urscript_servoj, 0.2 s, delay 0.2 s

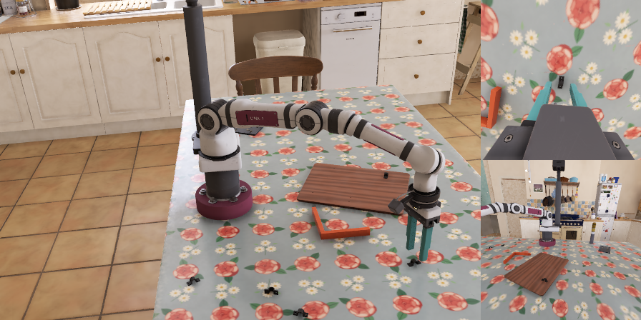R joints 36 75 32 -26 87 -80, 463 -338 40, 0 0 -100, 32 -95 0, 37. Camera 45 -1306 819, 1 89 -46, 100 -4 -7
servoj([0.6265, 1.3142, 0.5559, -0.4548, 1.5234, -1.3920])
rq_move(136)

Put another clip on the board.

servoj([0.6431, 1.3178, 0.5723, -0.4317, 1.4858, -1.3581])
rq_move(138)
